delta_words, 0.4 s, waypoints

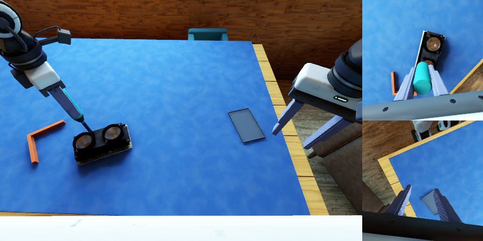R 260 357 199, 0 100 0, -85 0 53, 60. L -322 408 316, 0 100 -1, 69 -1 -72, 33. Base. Head 0 56. Camera 603, 0 83 56, 100 0 0

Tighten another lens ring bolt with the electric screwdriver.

R right 0 tipaway 0 L down 3 near 1 tipaway 0 close 33 B500500500
